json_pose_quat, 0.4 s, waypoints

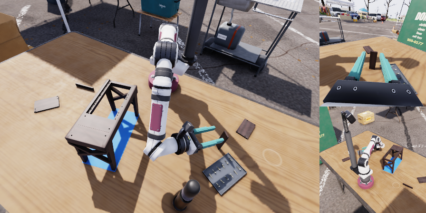R 261 352 119, -76 63 -18, 64 77 0, 43. Camera 645 293 619, -59 -28 -76, -49 87 7
{"arm": {"position": [0.261, 0.352, 0.119], "rotation": [0.603, -0.262, -0.722, -0.217], "gripper": 0.043}}

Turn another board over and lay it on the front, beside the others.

{"arm": {"position": [0.255, 0.353, 0.074], "rotation": [0.637, -0.299, -0.646, -0.296]}}
